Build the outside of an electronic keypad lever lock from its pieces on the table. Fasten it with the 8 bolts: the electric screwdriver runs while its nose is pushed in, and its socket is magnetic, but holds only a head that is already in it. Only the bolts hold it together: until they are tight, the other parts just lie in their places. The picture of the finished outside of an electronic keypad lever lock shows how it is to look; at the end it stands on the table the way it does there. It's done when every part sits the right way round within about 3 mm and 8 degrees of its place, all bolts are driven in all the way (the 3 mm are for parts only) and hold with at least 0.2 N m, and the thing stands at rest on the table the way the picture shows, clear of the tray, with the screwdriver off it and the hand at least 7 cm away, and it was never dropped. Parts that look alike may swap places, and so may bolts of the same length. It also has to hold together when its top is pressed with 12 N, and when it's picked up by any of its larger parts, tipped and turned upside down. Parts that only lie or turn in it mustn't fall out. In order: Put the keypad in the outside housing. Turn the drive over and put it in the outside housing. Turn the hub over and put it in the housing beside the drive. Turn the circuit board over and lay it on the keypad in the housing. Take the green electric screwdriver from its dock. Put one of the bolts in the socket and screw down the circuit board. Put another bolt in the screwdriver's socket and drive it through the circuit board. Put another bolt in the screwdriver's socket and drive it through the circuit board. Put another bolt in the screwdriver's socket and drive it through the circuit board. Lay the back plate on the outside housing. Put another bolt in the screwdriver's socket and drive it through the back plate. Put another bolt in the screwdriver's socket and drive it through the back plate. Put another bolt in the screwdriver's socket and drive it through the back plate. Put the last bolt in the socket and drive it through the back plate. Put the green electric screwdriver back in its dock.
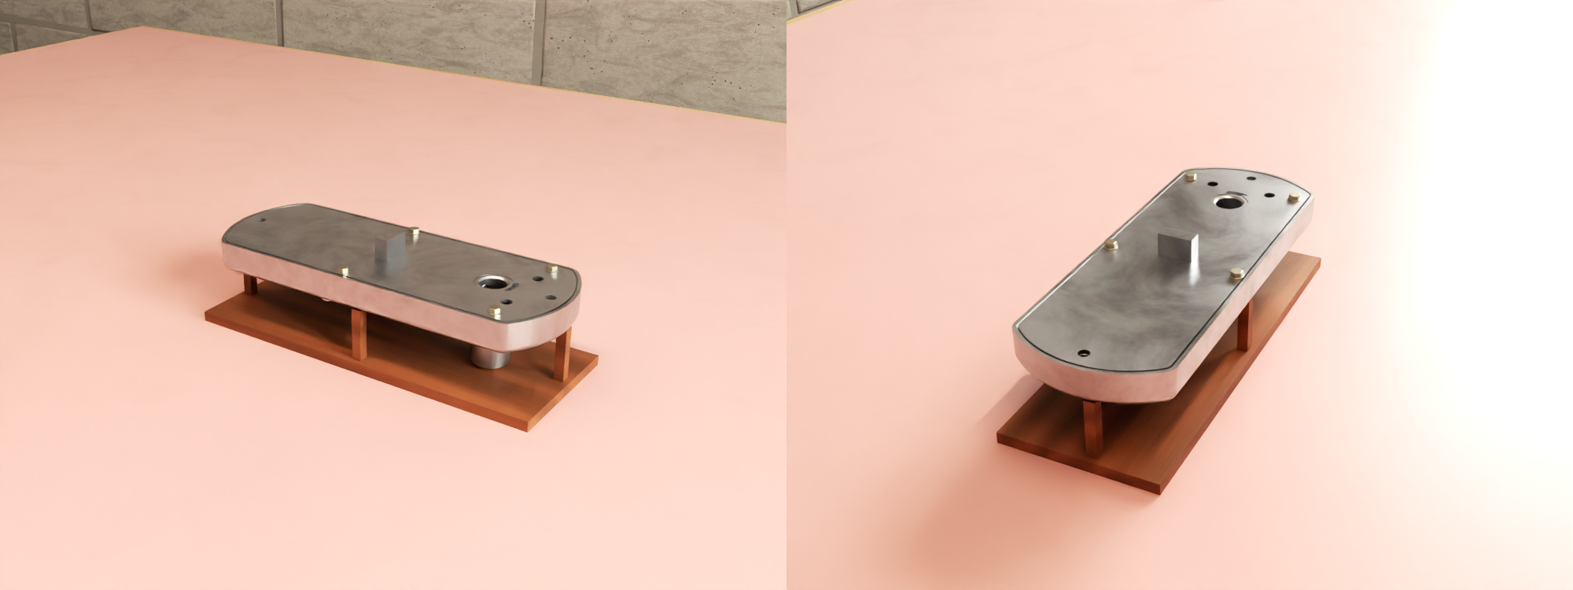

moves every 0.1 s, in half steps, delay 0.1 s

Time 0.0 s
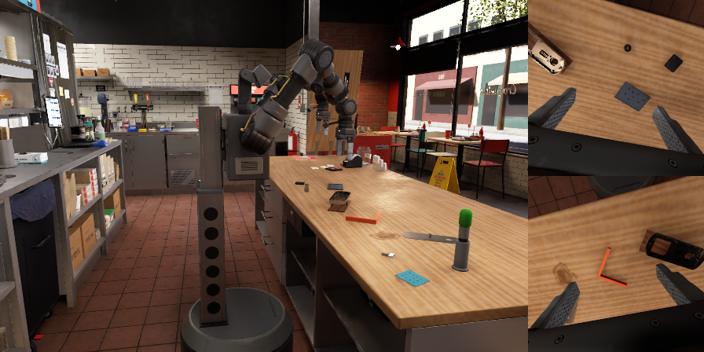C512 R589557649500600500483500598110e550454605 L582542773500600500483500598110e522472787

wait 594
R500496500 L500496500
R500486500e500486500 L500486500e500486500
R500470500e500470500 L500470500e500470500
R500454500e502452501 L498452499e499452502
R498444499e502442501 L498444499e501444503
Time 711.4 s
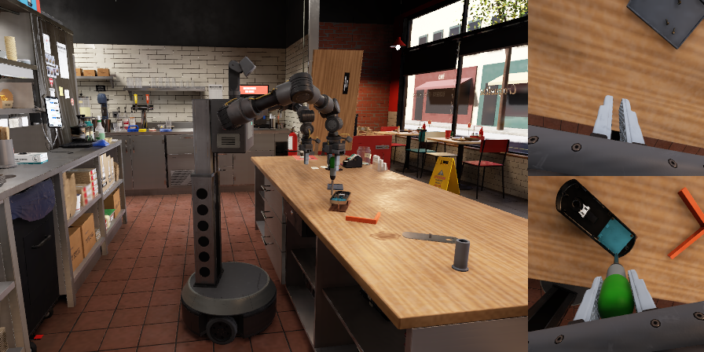C512 R584577683502600502555500417035e540482644 L565592816500600500519500402011e546494866

hold
hold
hold
hold
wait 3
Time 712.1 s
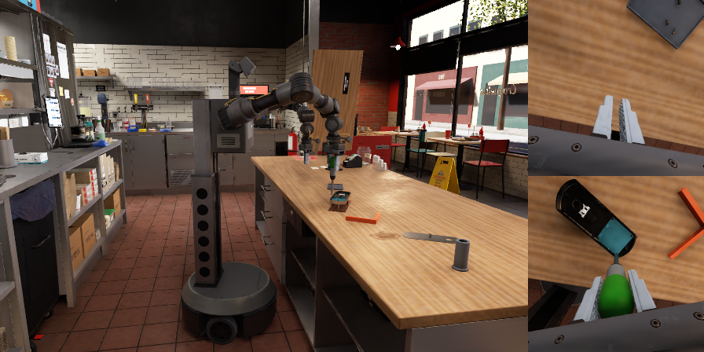C512 R584577683502600502555500417035e540482644 L565592816500600500519500402011e546494866

hold
hold
hold
hold
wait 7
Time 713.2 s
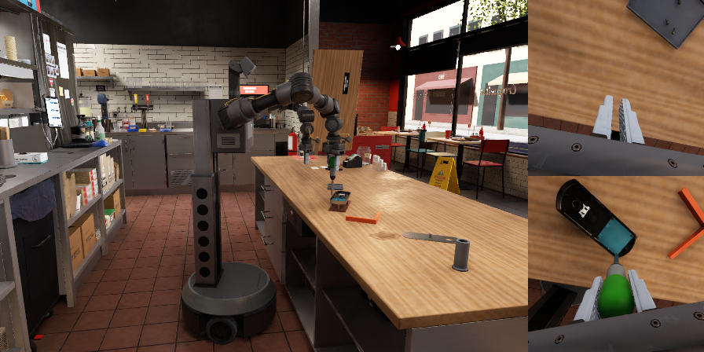C512 R584577683502600502555500417035e540482644 L565592816500600500519500402011e546494866

hold
hold
hold
hold
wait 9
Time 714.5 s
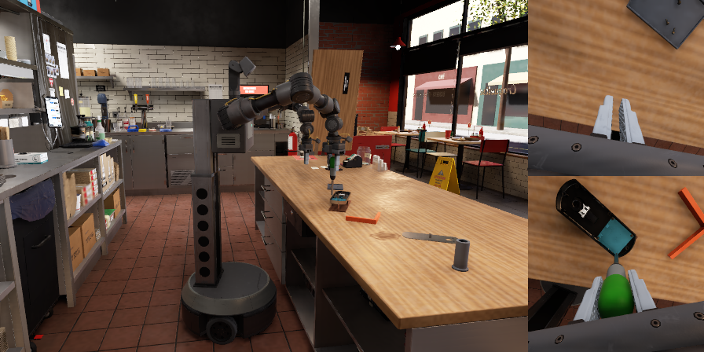C512 R584577683502600502555500417035e540482644 L565592816500600500519500402011e546494866

hold
hold
hold
hold
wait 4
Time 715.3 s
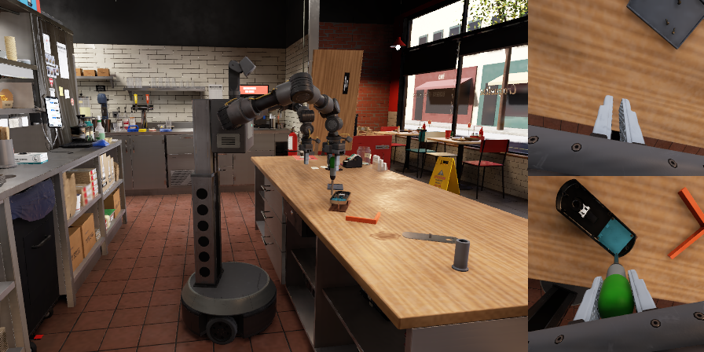C512 R584577683502600502555500417035e540482644 L565592816500600500519500402011e546494866

hold
hold
hold
hold
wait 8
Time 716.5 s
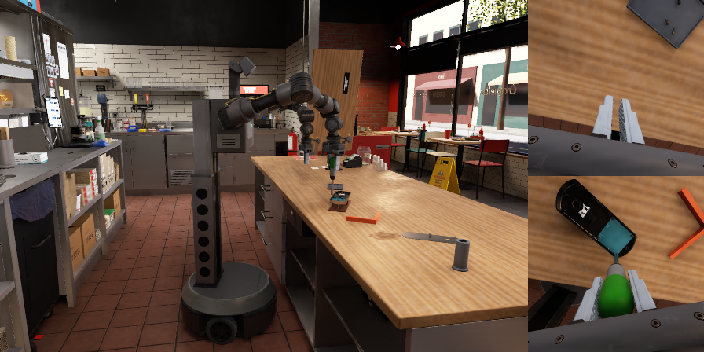C512 R584577683502600502555500417035e540482644 L565592816500600500519500402011e546494866

hold
hold
hold
hold
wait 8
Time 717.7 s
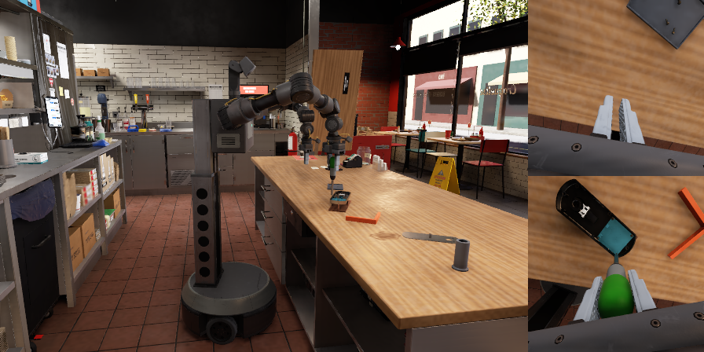C512 R584577683502600502555500417035e540482644 L565592816500600500519500402011e546494866

hold
hold
hold
hold
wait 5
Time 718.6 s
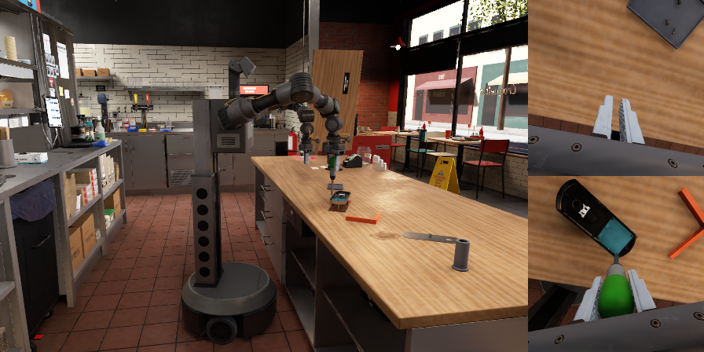C512 R584577683502600502555500417035e540482644 L565592816500600500519500402011e546494866

hold
hold
hold
hold
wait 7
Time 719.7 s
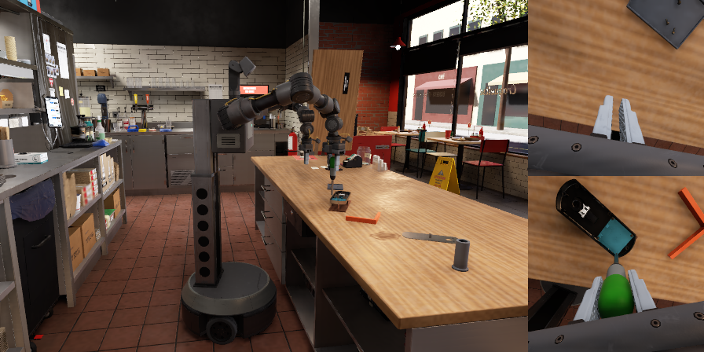C512 R584577683502600502555500417035e540482644 L565592816500600500519500402011e546494866

hold
hold
hold
hold
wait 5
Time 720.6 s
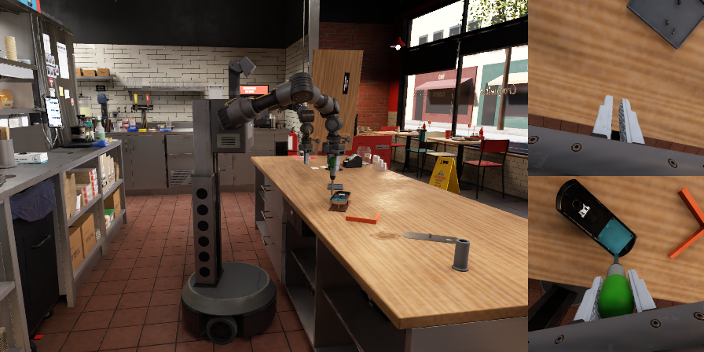C512 R584577683502600502555500417035e540482644 L565592816500600500519500402011e546494866

hold
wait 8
R500502500
R500508500
R499518502
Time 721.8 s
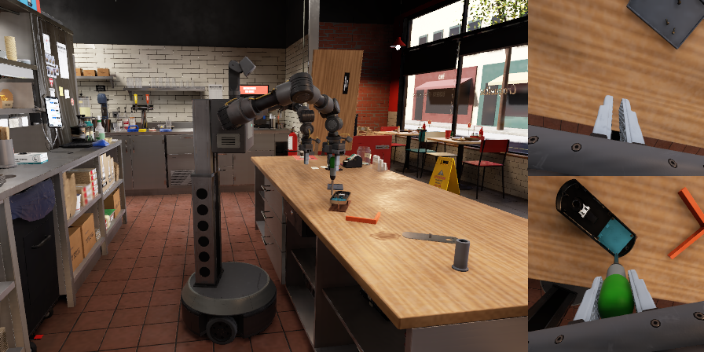C512 R584577683502600502555500416035e540483644 L565592816500600500519500402011e546494866

R499522502
R499520502497500501500
R500512500
R499506502
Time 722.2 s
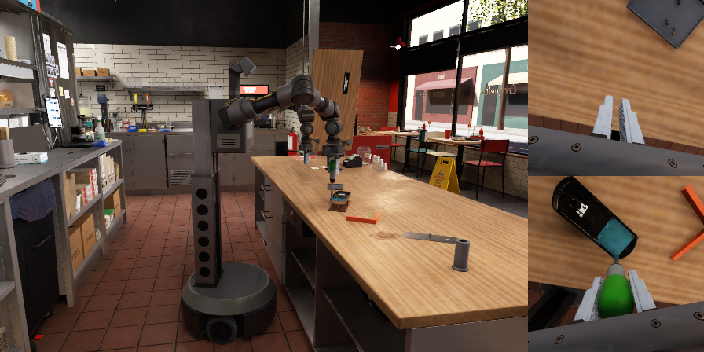C512 R584582683502600501555500417035e542485644 L565592816500600500519500402011e546494866

R499502502
R498502499501500498500
hold
R496502498
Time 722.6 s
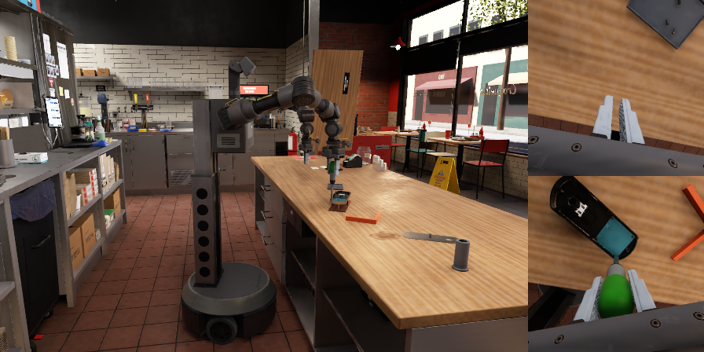C512 R584583683502600501555499417035e542486645 L565592816500600500519500402011e546494866

hold
R498504499502500501500
R499504497
R498508499 L500500500
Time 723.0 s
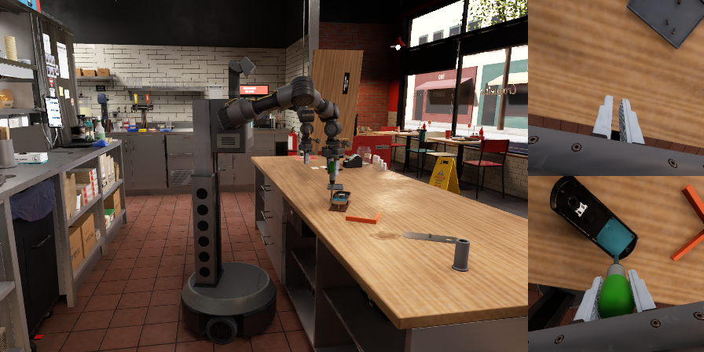C512 R584583683503600501555499416035e542486644 L565592816500600500519500402011e546494866

R500510500
R502510501
R503506504
R500502504
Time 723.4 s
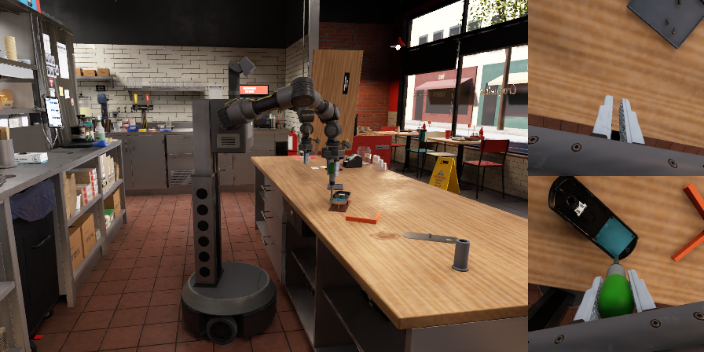C512 R584584683502600502555500416035e542487644 L565592816500600500519500402011e546494866

R495502504
R496502500
R496502498
R500502496
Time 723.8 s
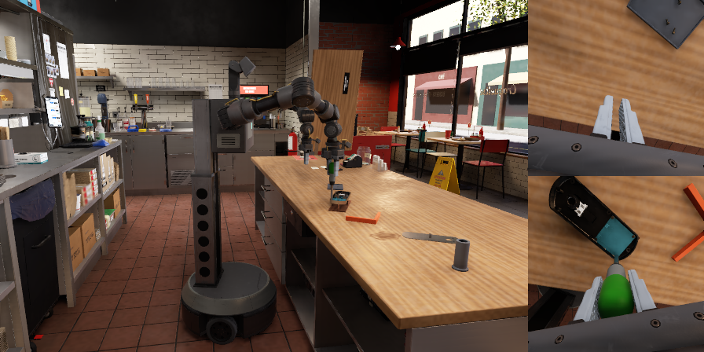C512 R583584683503600501555499416035e542487644 L565592816500600500519500402011e546494866

R502502496
R503502499
R504502502
R501502503498500499500
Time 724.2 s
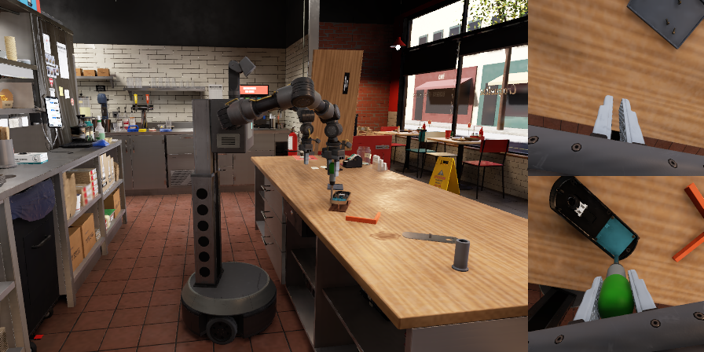C512 R584584683502600502555501416035e542487643 L565592816500600500519500402011e546494866

R500502500
R498502499
hold
hold
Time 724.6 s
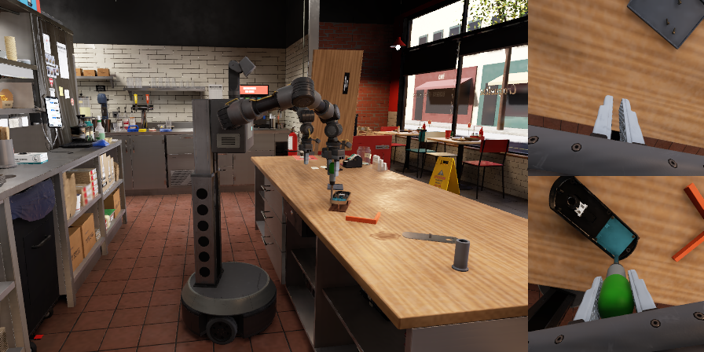C512 R584584683502600502555500416035e542487644 L565592816500600500519500402011e546494866

hold
hold
hold
hold
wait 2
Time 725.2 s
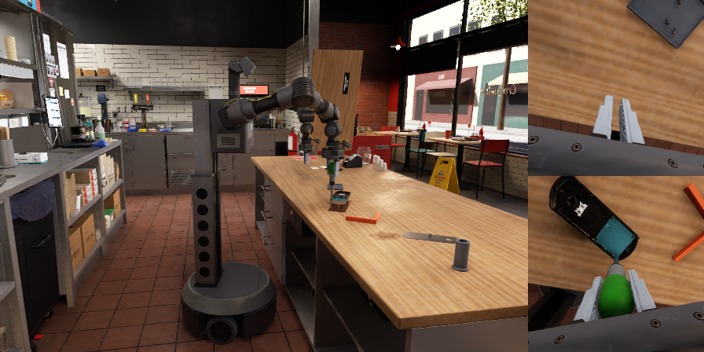C512 R584584683502600502555500416035e542487643 L565592816500600500519500402011e546494866

hold
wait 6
R500506500
R500508500
R500508500
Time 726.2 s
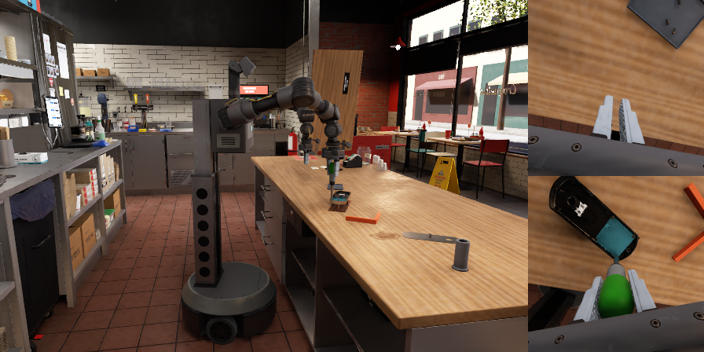C512 R584584683502600502555500416035e542487643 L565592816500600500519500402011e546494866

R501508498
hold
R500508500
R500510500
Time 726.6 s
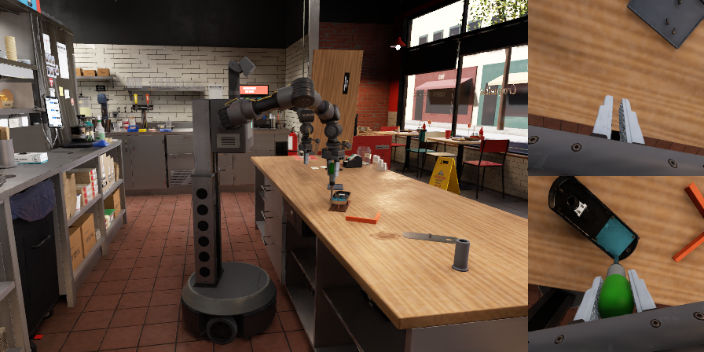C512 R584585683502600502555500416035e542487644 L565592816500600500519500402011e546494866

hold
hold
R501510498
hold
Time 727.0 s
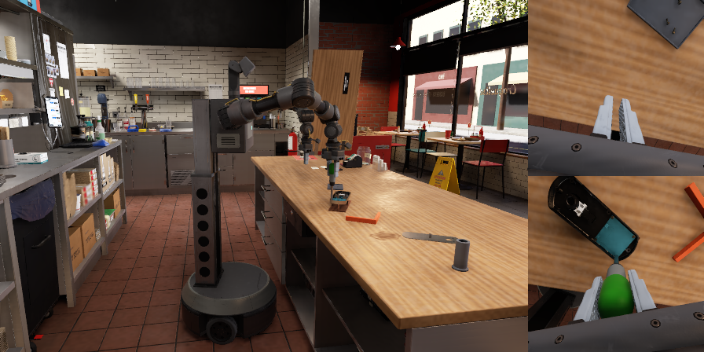C512 R584585683502600501555500416035e542488644 L565592816500600500519500402011e546494866

hold
hold
R500510500
hold
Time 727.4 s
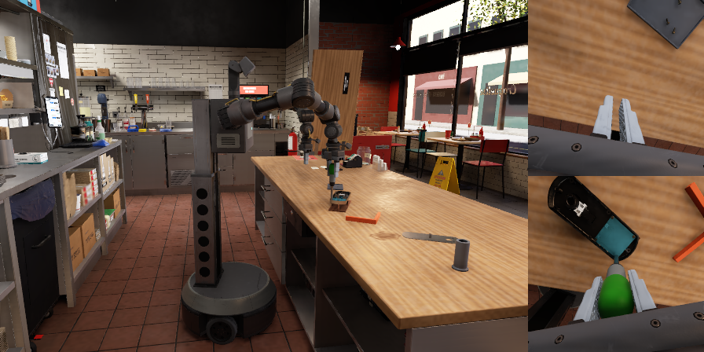C512 R584585683502600502555500416035e542488644 L565592816500600500519500402011e546494866

R500510500
hold
R501512498
hold
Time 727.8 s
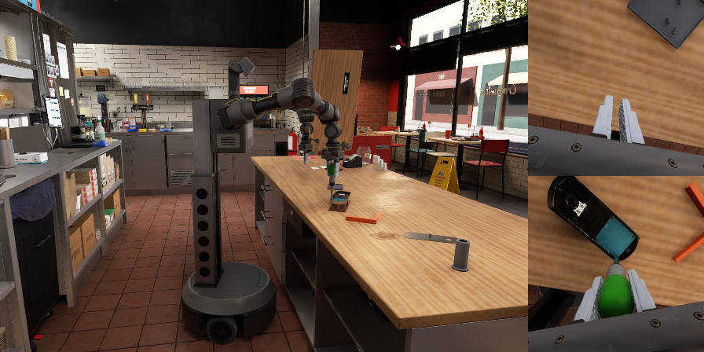C512 R584585683502600501555500416035e542488644 L565592816500600500519500402011e546494866

hold
hold
hold
hold
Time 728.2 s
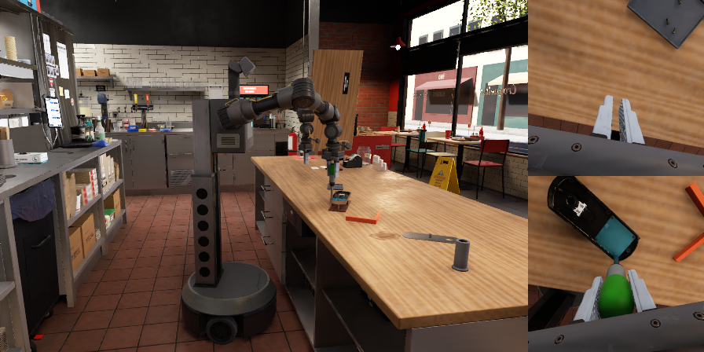C512 R584585683502600501555500416035e542488644 L565592816500600500519500402011e546494866

hold
hold
hold
hold
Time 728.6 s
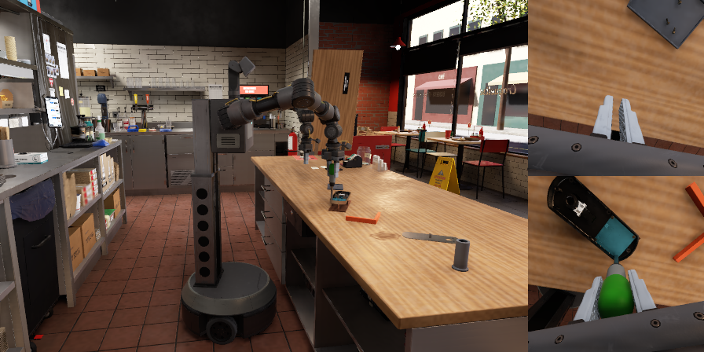C512 R584586683502600501555500416035e542488644 L565592816500600500519500402011e546494866

hold
R500510500
R500512500
hold
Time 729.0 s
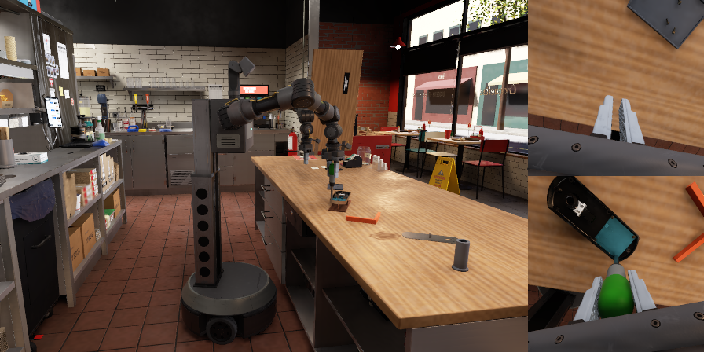C512 R584586683502600501555500416035e542488644 L565592816500600500519500402011e546494866

hold
R501510498
hold
hold
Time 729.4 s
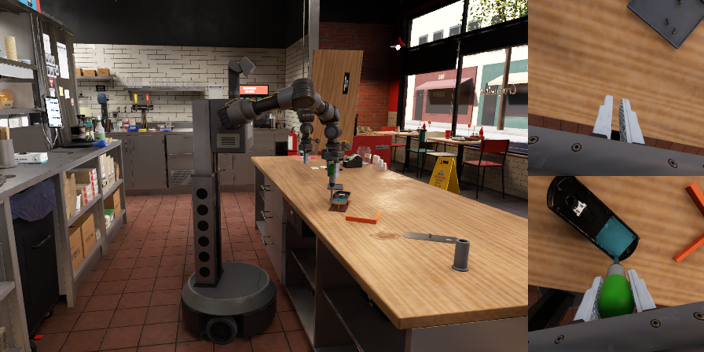C512 R584586683502600501555500416035e542488644 L565592816500600500519500402011e546494866

hold
R500512500
hold
hold
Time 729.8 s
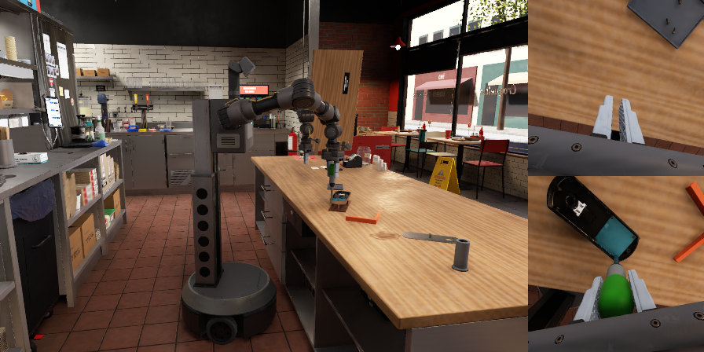C512 R584586683502600501555500416035e542488644 L565592816500600500519500402011e546494866

R501510498
hold
hold
hold
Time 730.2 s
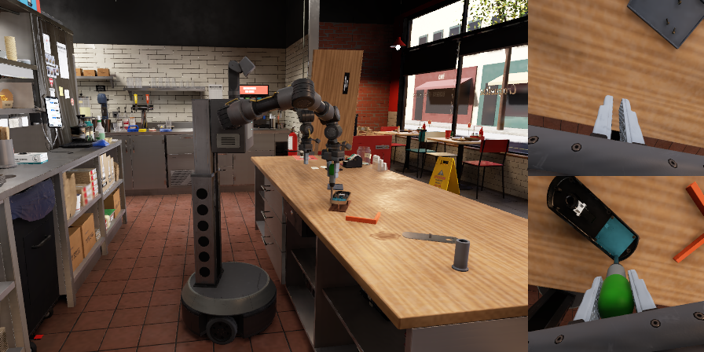C512 R584586683502600501555500417035e542488644 L565592816500600500519500402011e546494866

hold
Re505628457
hold
R500512496
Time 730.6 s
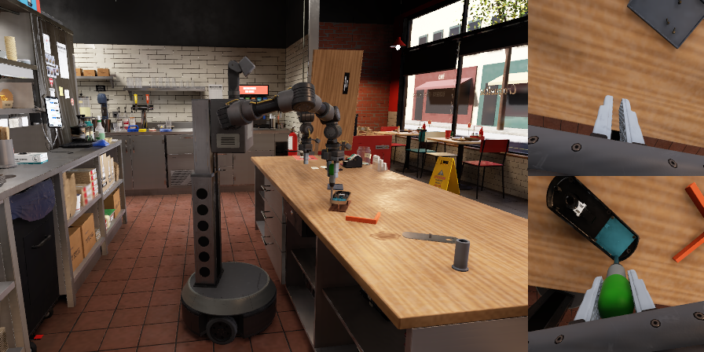C512 R584586684503600499555498417035e543492643 L565592816500600499519499402011e546494866

R499512493
R499510497
hold
hold
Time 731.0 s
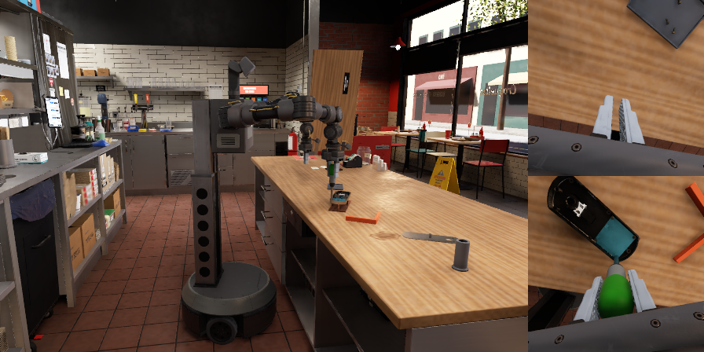C512 R584586683503600502555500416035e543504638 L565592816500600500519500402011e546494866

hold
hold
R501508498500498500500
R500506500500496500500e501492503
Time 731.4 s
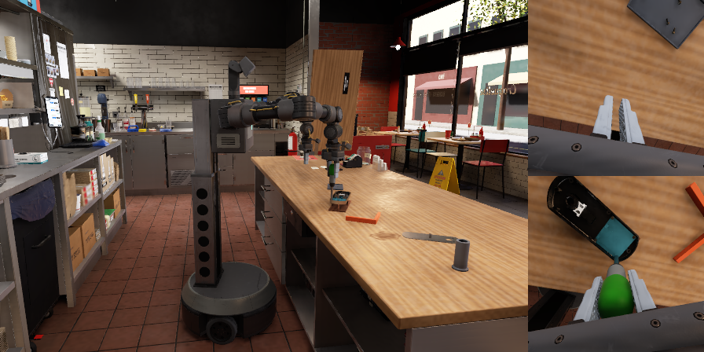C512 R584586683503600502555500416035e543504638 L565592816500600500519500402011e546494866

R502500501499494502500
R502496501499492502500e501478507
R502494501500494500500
R500490500e497478501
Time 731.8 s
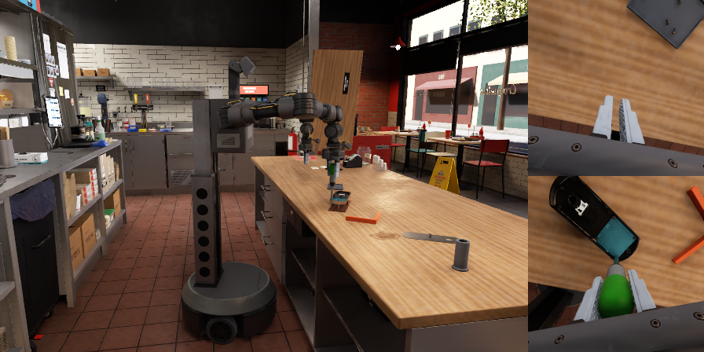C512 R584585683502600501558500419035e543501639 L565592816500600500519500402011e546494866

R500490500
R500488500e498476504
hold
hold
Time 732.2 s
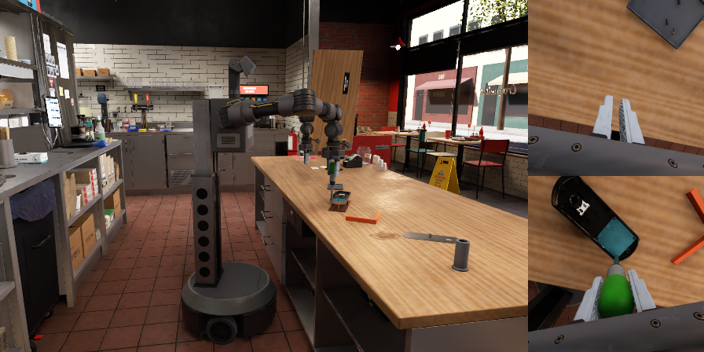C512 R584584683502600502559500419035e543498639 L565592816500600500519500402011e546494866

hold
hold
hold
hold
hold
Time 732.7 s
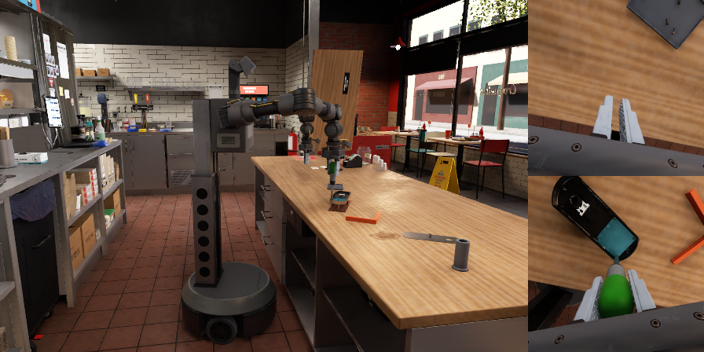C512 R584584683502600502559500419035e543497640 L565592816500600500519500402011e546494866

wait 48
R500492500
R500486500e496480503
R501474503e495464509
R501464507e496454516
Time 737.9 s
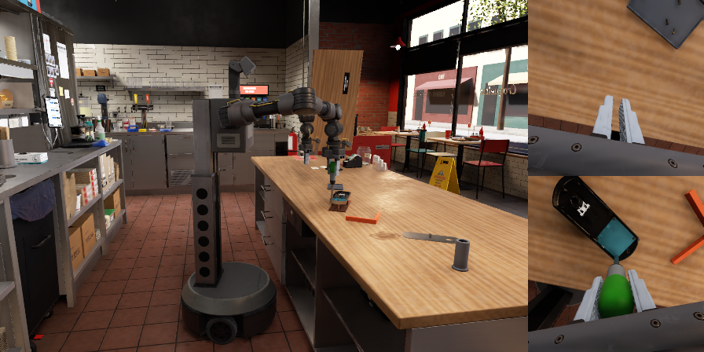C512 R584583683502600502559500419035e542495640 L565592816500600500519500402011e546494866

R505456521e499450527
R509456534
R515470547
R519488556
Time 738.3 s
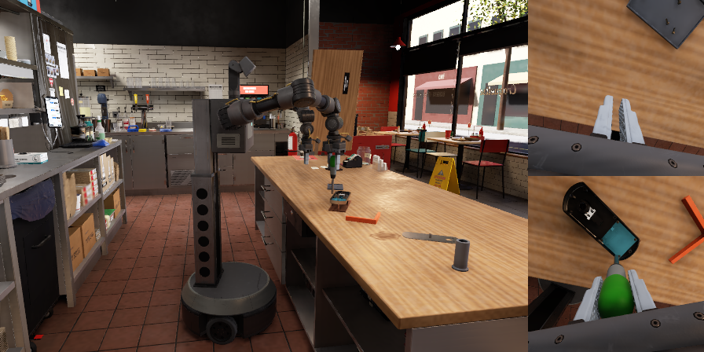C512 R585575686502600502559500419035e542487644 L565592816500600500519500402011e546494866

R519506552
R514512542
R507510524
R503506511
